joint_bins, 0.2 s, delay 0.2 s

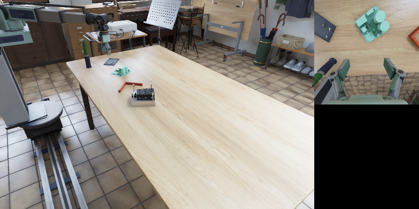R joints 48 89 174 174 0 -89 -48, 593 -601 930, 0 -1 -100, 0 -100 1, 88. Torso joints 680. Base. Camera 151 -2032 1428, 44 71 -55, 85 -52 1

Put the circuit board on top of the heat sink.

128 128 128 128 128 128 128 233 128 128 118 128
